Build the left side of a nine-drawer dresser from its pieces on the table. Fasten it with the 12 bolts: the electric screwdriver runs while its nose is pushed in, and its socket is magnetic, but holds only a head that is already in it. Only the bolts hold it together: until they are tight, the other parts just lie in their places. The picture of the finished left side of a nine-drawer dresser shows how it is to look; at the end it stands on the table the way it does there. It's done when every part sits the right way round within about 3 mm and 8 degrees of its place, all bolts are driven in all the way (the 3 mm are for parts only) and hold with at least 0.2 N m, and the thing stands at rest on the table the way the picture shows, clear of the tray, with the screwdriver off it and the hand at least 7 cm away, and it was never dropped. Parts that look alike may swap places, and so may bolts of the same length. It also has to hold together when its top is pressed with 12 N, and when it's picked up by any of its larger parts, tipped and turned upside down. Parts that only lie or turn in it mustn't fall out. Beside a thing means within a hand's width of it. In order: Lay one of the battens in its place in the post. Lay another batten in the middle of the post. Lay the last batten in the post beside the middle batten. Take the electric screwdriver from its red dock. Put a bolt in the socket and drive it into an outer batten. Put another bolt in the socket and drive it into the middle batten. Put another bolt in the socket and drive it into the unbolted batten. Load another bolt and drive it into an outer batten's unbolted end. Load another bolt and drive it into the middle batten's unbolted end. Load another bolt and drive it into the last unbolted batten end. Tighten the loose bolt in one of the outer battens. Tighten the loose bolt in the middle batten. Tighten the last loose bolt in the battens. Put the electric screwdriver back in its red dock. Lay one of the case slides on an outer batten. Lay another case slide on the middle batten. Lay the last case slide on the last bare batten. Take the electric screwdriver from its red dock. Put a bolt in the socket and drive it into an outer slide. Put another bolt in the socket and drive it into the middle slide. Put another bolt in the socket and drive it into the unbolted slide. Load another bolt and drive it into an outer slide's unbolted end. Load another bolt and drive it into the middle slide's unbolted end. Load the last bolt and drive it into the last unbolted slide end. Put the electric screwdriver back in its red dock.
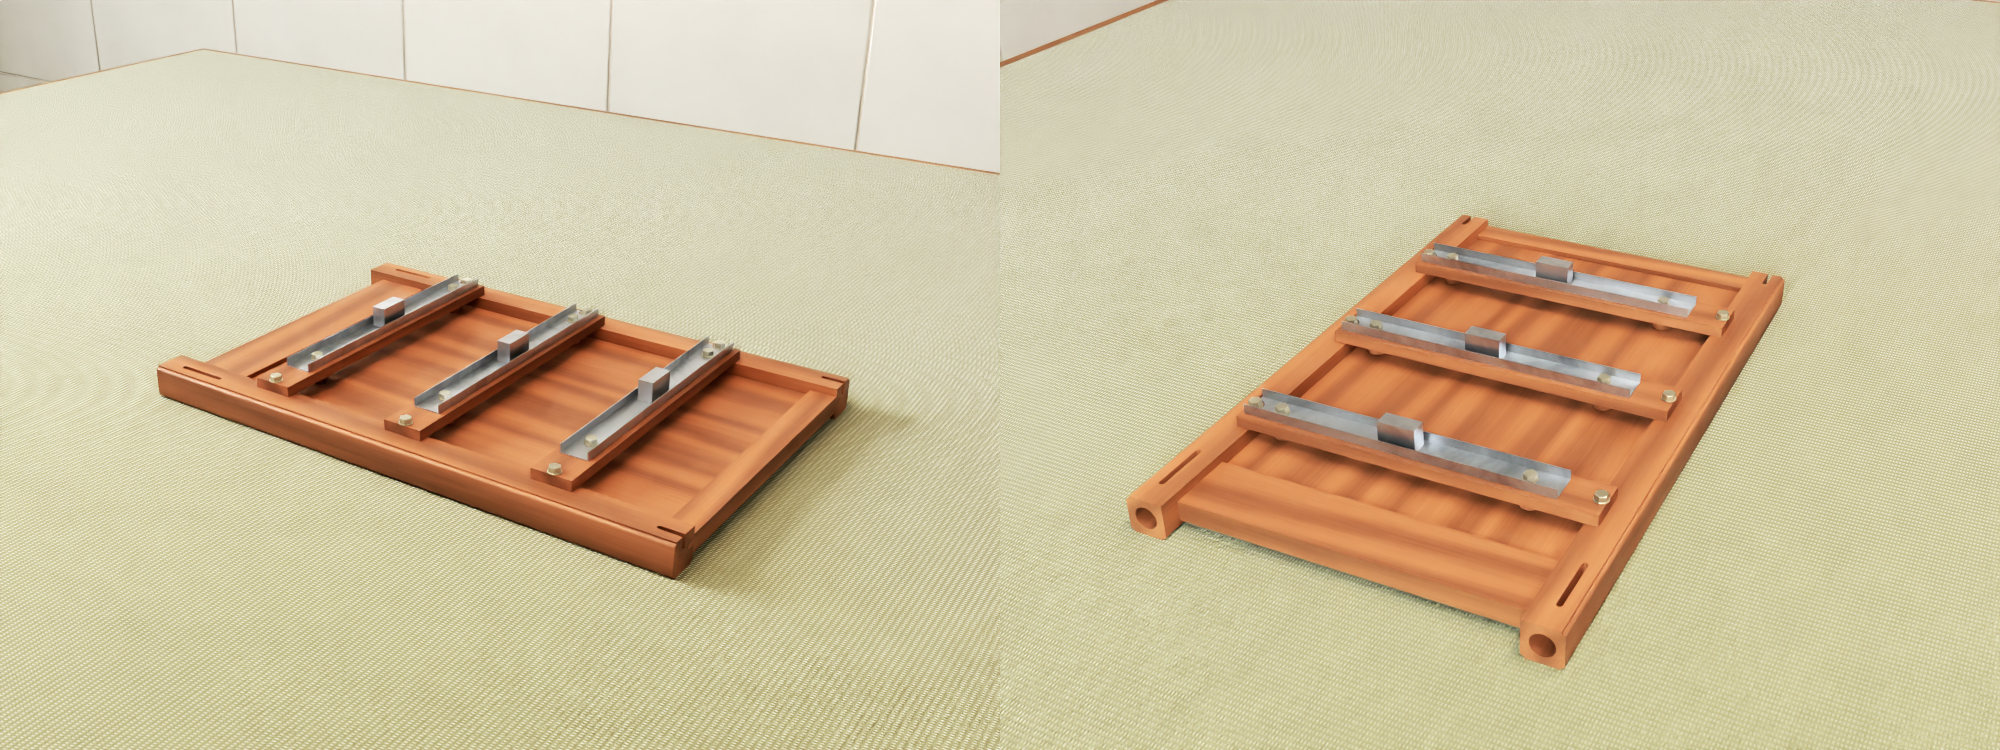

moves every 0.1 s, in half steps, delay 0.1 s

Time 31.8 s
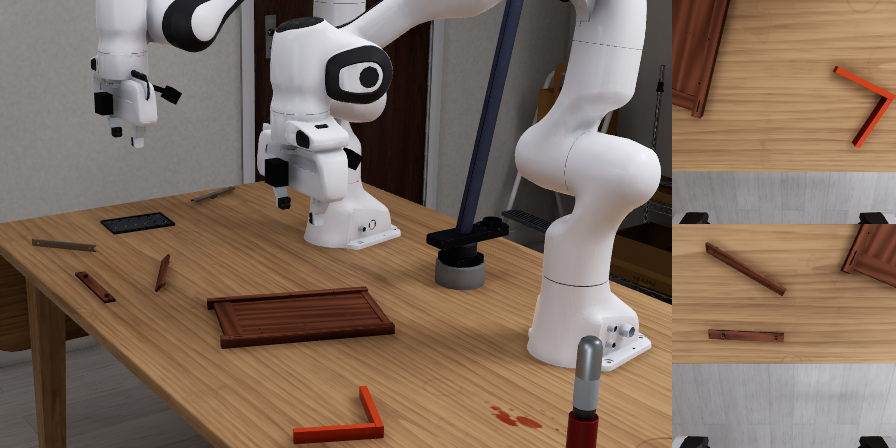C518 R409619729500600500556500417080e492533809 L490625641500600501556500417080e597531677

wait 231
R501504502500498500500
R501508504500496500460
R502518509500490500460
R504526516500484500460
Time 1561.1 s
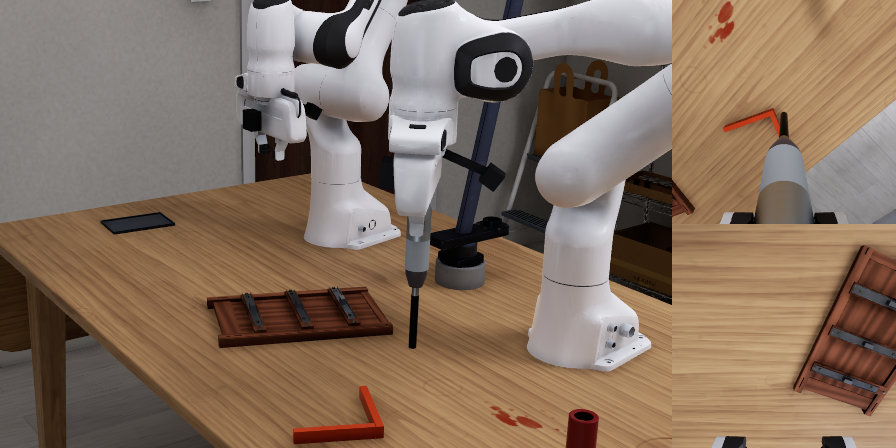C518 R474629746500600500556500417040e534538841 L536613584501600500480500402032e648556631

L592502444
L593504446
L594506451
L596508458
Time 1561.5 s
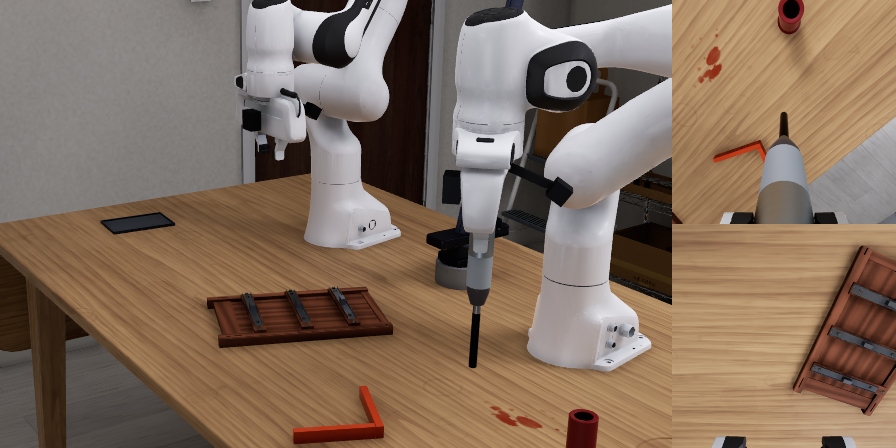C518 R474629746500600500556500417040e534538841 L556614572500600500480500402032e658561637

L600506467
L599504475
L590510485
L575516493
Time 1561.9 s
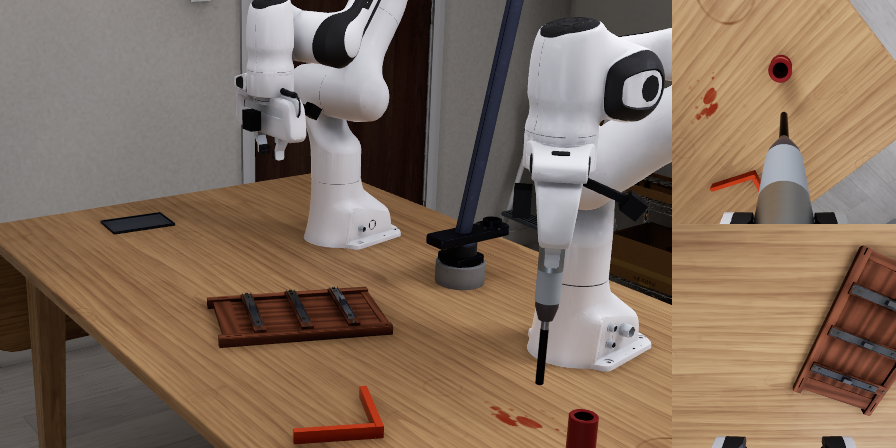C518 R474629746500600500556500417040e534538841 L577616565500600500480500402032e668567645

L552518499
L534518500
L515514500
L504510499
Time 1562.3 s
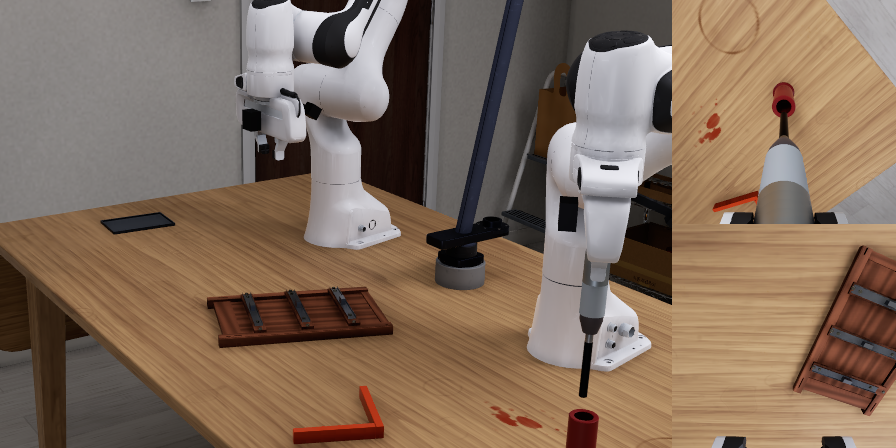C518 R474629746500600500556500417040e534538841 L587620565500600500481500402032e672570650

hold
hold
hold
hold
hold
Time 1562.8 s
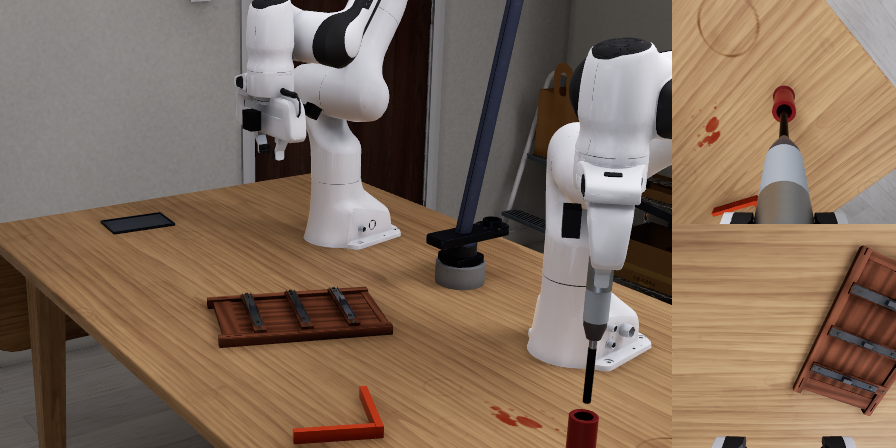C518 R474629746500600500556500417040e534538841 L587621565501600500481500402032e672570650

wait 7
L500502500
L498508499
L498522499
L498536499
L498550499
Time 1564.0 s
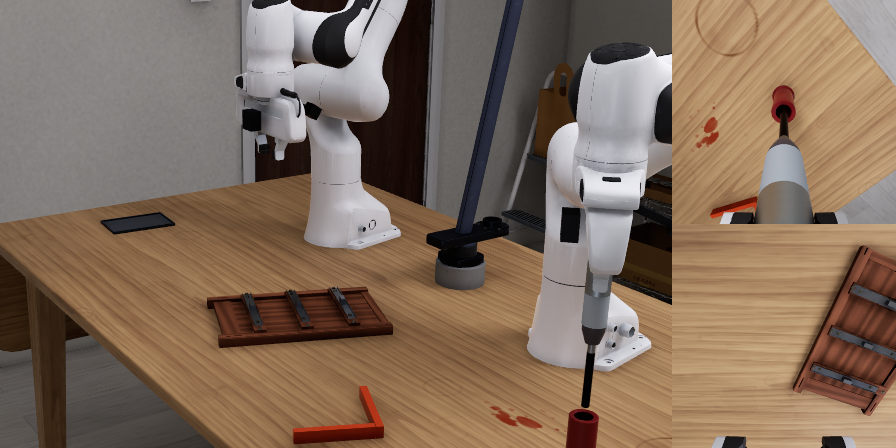C518 R474629746500600500556500417040e534538841 L587625565501600500481500402032e672570649

L498558499
L499564502
L499564502
L499560502
